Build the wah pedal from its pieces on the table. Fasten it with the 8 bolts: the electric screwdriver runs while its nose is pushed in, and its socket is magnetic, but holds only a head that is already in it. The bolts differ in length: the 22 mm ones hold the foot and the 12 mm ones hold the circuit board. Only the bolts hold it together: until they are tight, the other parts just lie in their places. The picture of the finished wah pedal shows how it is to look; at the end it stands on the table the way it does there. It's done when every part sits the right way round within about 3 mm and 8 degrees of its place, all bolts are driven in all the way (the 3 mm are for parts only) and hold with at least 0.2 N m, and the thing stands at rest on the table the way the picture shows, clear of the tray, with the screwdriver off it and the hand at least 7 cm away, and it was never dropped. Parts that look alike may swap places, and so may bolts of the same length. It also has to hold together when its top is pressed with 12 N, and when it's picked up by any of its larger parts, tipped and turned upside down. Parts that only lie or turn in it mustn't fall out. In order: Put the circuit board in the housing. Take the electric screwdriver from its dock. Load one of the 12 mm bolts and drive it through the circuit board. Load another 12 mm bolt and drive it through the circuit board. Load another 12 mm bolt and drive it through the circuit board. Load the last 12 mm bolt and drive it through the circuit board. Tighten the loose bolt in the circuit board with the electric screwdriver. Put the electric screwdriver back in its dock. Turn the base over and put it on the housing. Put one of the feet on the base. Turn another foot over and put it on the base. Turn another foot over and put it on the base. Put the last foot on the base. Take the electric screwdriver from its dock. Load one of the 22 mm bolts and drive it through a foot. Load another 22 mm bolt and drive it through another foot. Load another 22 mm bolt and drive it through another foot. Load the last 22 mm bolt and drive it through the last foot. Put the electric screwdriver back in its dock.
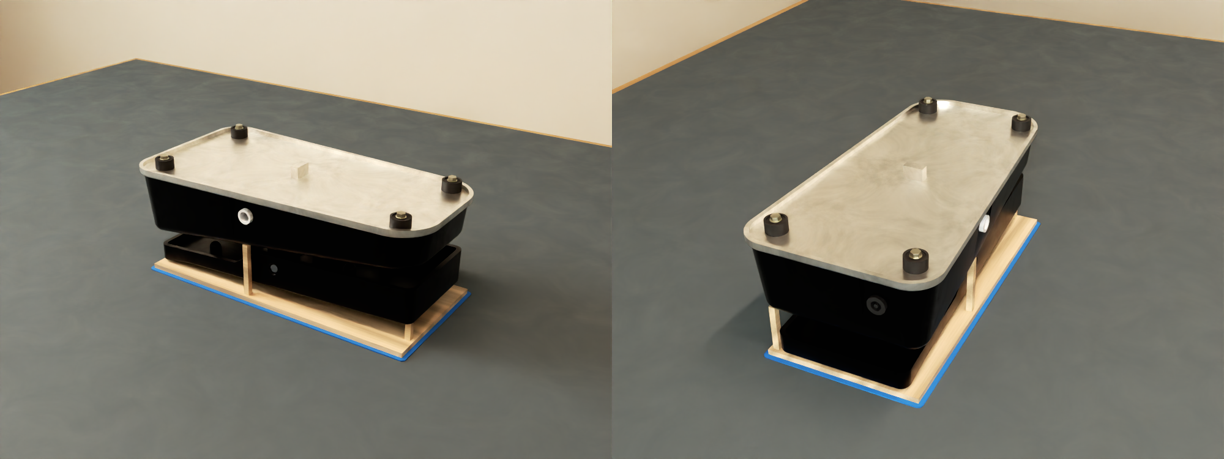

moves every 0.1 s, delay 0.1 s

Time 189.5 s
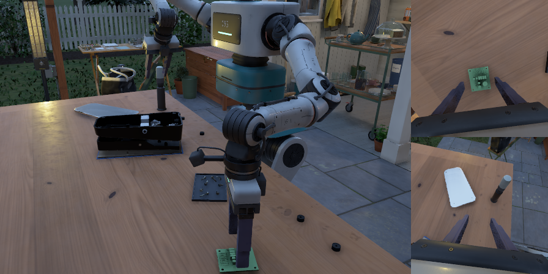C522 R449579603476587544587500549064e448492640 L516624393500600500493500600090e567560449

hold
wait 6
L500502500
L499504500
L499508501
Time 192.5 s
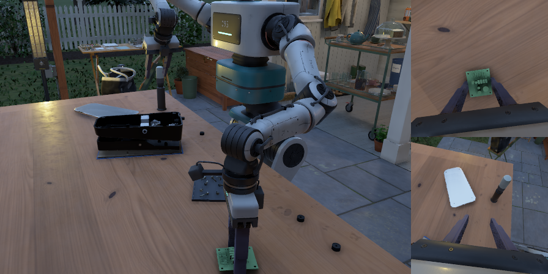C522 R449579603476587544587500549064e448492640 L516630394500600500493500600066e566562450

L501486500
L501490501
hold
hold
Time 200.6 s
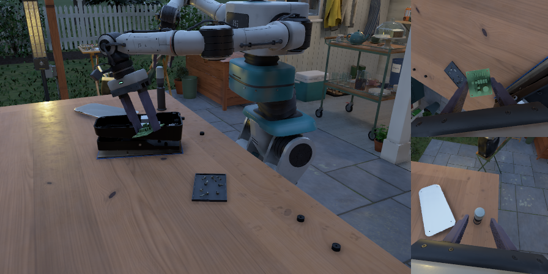C522 R451579648479587545591500542064e480501688 L456597494533594490422533554066e505529480

L470499543498484508500
L470500542498483509500
L469502541498482510500e488498528
L468505540499481512500
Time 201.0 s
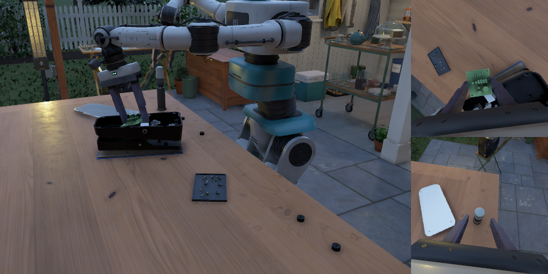C522 R451579648479587545591500542064e480501688 L443596513525597493408526531066e498529494

L469506538500480512500
L472508535502481512500
L476511529502484511500
L482516521502487509500
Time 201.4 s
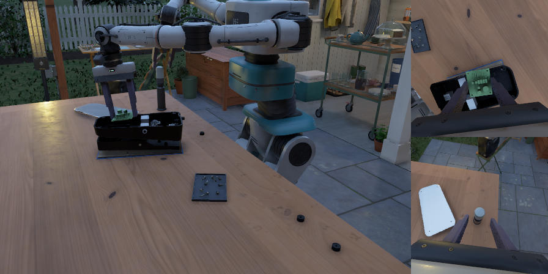C522 R451579648479587545591500542064e480501688 L430599529510600498401510502066e494530505

L488519513502491507500
L493519506501494505500
L496519502
L498517500
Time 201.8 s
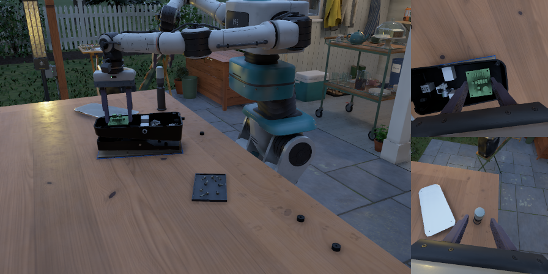C522 R451579648479587545591500542064e480501688 L424606536499600501401499487066e494534506

L499511500
hold
hold
hold
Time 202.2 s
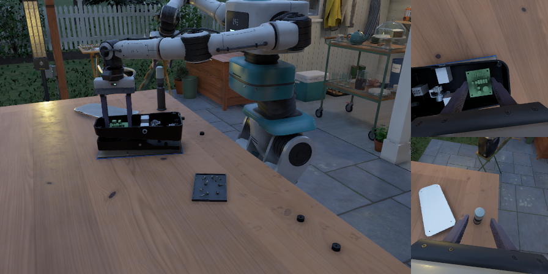C522 R451579648479587545591500542064e480501688 L424611536499600501401499487066e494537508

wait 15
L500501500500499500500
L500502500
L501503499
hold
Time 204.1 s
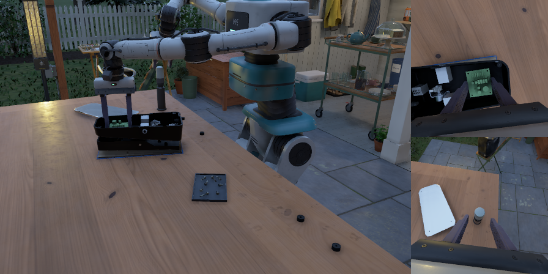C522 R451579648479587545591500542064e480501688 L424612536499600501401499486066e494537507

hold
L500501500
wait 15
L500500500
L500499500
hold
L500500500
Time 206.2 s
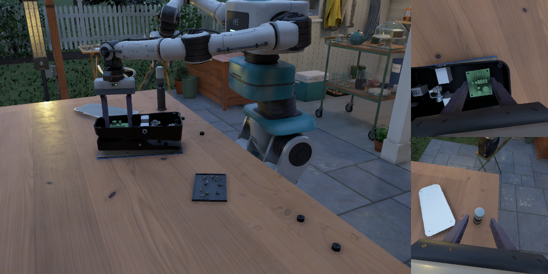C522 R451579648479587545591500542064e480501688 L424612536499600501401499486066e494537507

L500501500
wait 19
L500501500500501500514
hold
hold
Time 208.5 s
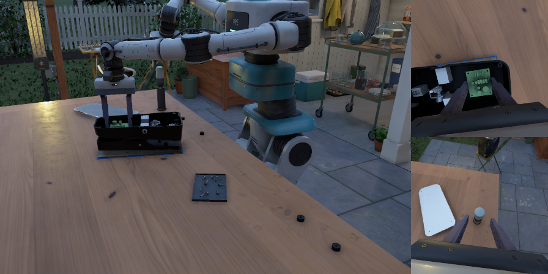C522 R451579648479587545591500542064e480501688 L424612536499600501401499487066e494537507

hold
R500501501 L500499500
R499505502 L500497501
R498510504 L500493501
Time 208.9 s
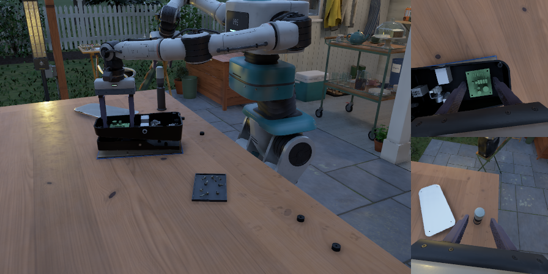C522 R451580648479587545591500542064e480501688 L424612536499600501401499487080e494537507

R495516508 L500489500
R493521511e501516507 L501486498
R493524512e501523509 L502483496500502500500
R493524513 L505482493500505500530e502488488
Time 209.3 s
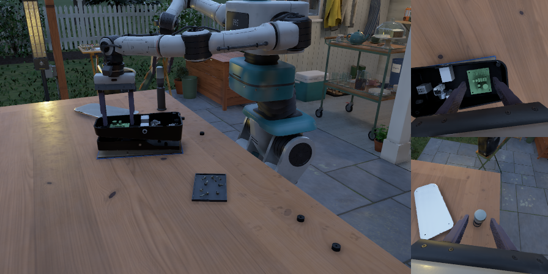C522 R448587652479587545591500542064e480505690 L424607536499600501401499487080e494536506

R494523512e501521509 L512482488501509500500
R496520510 L519486481501512500500
R497514507 L525493473501515499500e517496458
R497506504500500501460 L529496468501518499500
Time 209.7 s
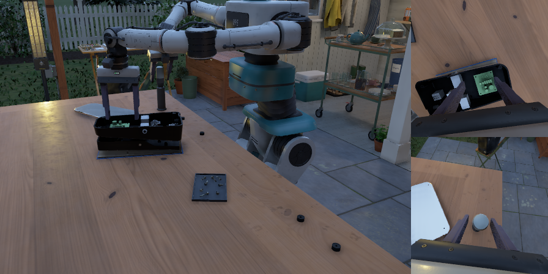C522 R446597657479587545591500542064e481515694 L432600527498600502400498506107e499531491

R499502502500500500460 L533501465502519499500
R500500500500500500460 L535503465502518499500
L536507464501517498500
R500500500501500500460 L537509464501516497500e533502466
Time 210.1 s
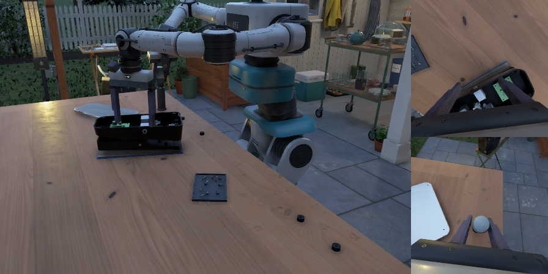C522 R446597657479587546591500542037e482516695 L445601514499600504404498529110e508532476

R499500500500500500490e498498499 L539511463502516497500
R499500500500500500490 L539513462502515498500
R499500500500500501490 L539514462502515497500
L537512463502516497500
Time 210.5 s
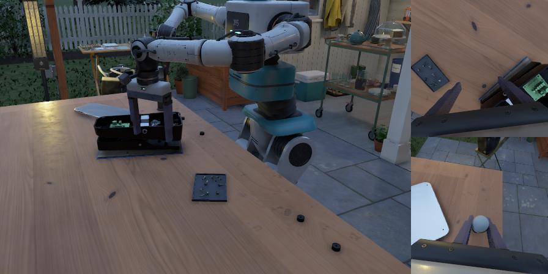C522 R446597657480587546591499542037e481516694 L461606497502600506414499551110e524534461

R499498500 L538514463502516497500e535501481
R500493500e502498501 L537515464502516496500
R500484499 L535514465502517496500
R501474499 L535515468502518496500
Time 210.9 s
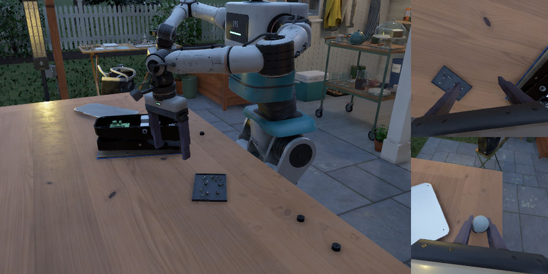C522 R446595657479586546591500542037e482516695 L477611481509599508429500571110e540535452

R502467499 L534519471503518496500
R501461500 L531519475503517496500
R500458499 L526518479503516496500
R499458499 L520515484502514497500
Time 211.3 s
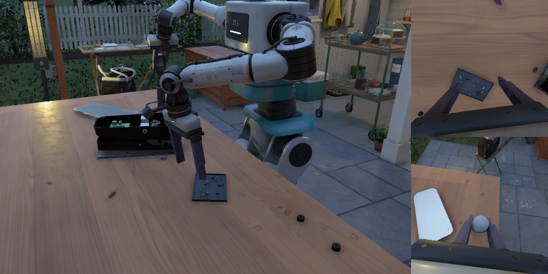C522 R446578657479587545591500542037e485511697 L492620468517598509453500588110e553537448

R499464500 L510508491501508498500
R500473500e504489499 L503502497
R500486500 L500500500500500500500
hold
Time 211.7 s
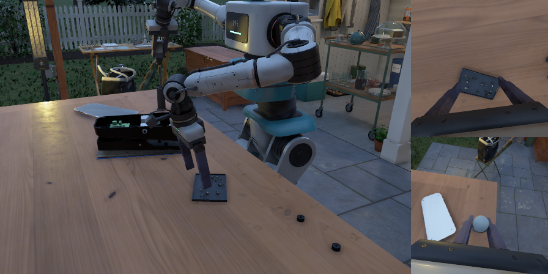C522 R446567657479586546591500542037e486507696 L495622466519598509459499591110e554538448

hold
hold
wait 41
L500500500500502500500
L500499499500504500500
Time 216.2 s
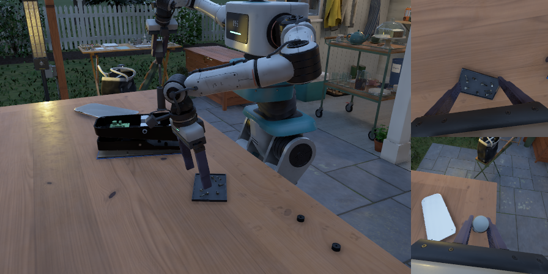C522 R446567657479586546591500542037e486507696 L495622466519598509459499591110e554538448

L500499499501508501500
L499498499502512501500
L500498500503517502460
L500499500503521502460
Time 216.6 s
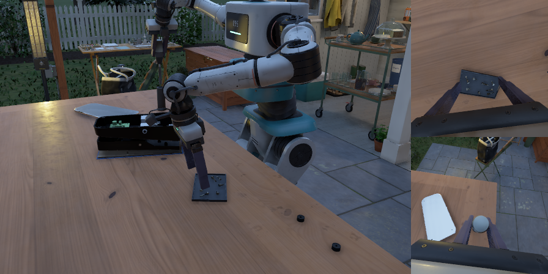C522 R446567657479586546591500542037e486507696 L495622466519598508470498595110e554538448

L501499499503524502460
L500499500503526503460
L501500500503526503460
L501500500503527503460e502496499
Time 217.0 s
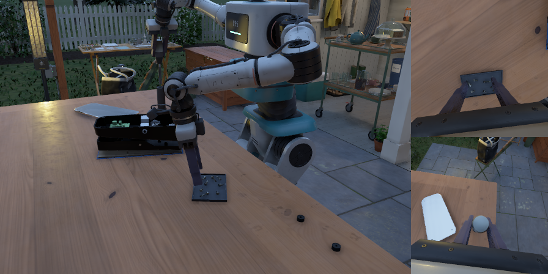C522 R446567657479586546591500542037e486507696 L495621466518598506506493600070e555538448

L501501499503527503460
L501501499503526503468
L502502499503526503500
L502502499503527503500
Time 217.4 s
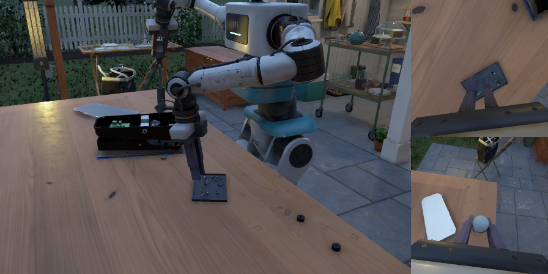C522 R446567657479586546591500542037e486508696 L495622465516599504545490589014e556537447

L502502499502527503500
L502502499502526504500
L502502500502526504500
L502502500502527503500
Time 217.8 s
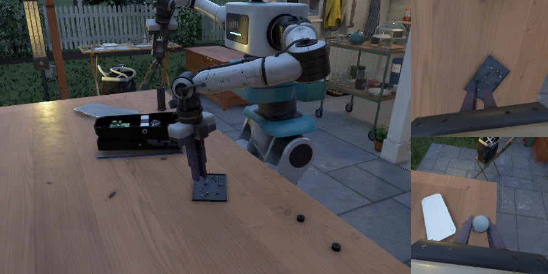C522 R446567657479586546591500542037e486508696 L496623465512599501577490563014e560537447

L502503499502527503500e506496499
L501503499502526504500
L501502500501526504500
L502503500501527503500
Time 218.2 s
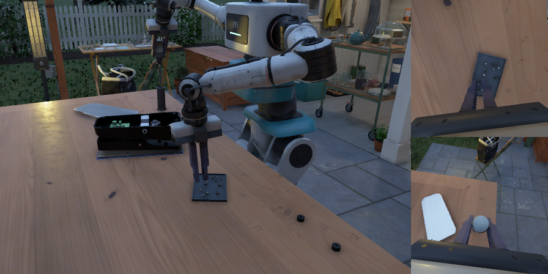C522 R446567657479586546591500542037e486508696 L497624465507600500596493528014e563536447

L501503500501526503500
L501503501501524503500
L502503501500522503500
L502503500500519502500
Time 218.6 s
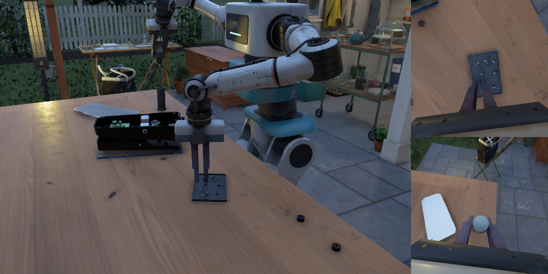C522 R446567657479586546591500542037e486508696 L497625465502600500599498489014e566536446

L501503500500514501500
hold
hold
hold
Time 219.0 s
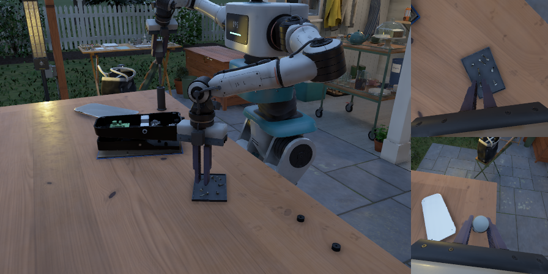C522 R446567657479586546591500542037e486508696 L498626465500600499595500469014e567536446

hold
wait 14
L500503499
L501506499
L501509500
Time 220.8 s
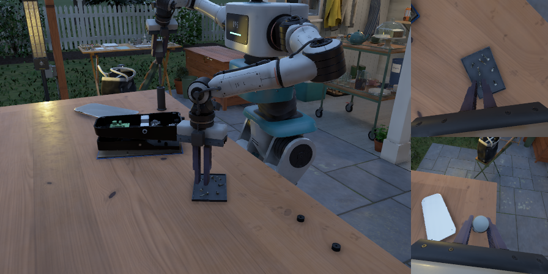C522 R446567657479586546591500542037e486508696 L498627465500600499595500469014e567537446

L502510501
L502509501
L501506500
L500503500
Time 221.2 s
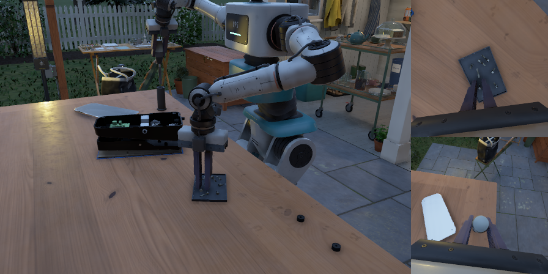C522 R446567657479586546591500542037e486508696 L498631465500600499595500469014e567538446

hold
hold
L500500500500500500486
hold
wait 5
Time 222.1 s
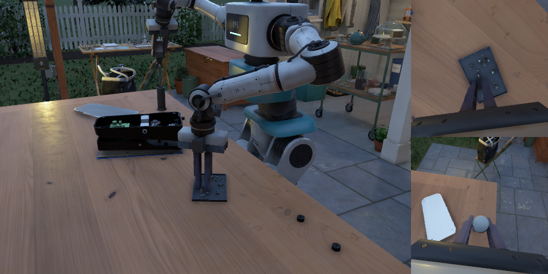C522 R446567657479586546591500542037e486508696 L498631465500600499595500469014e566538446

hold
hold
L500497500
L500493500
L500489500
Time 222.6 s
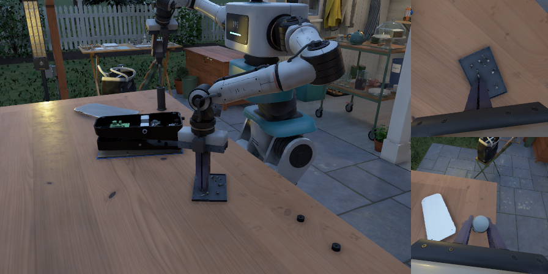C522 R446567657479586546591500542037e486508696 L498631465500600499595500469003e567538446

L500487500
L500487500
L501489500
hold
